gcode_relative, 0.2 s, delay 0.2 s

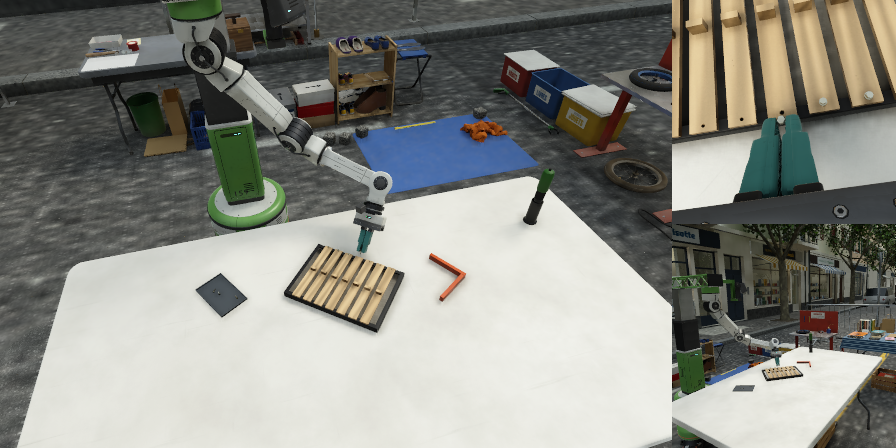R 711 371 44, 49 -41 -77, -65 -76 0, 6. Base. Camera 1609 83 1032, -71 16 -68, 24 97 -3

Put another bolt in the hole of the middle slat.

G91 G1 X3.1 Y-2.0 Z-1.5 A0.0 B0.0 C0.0 S0.2
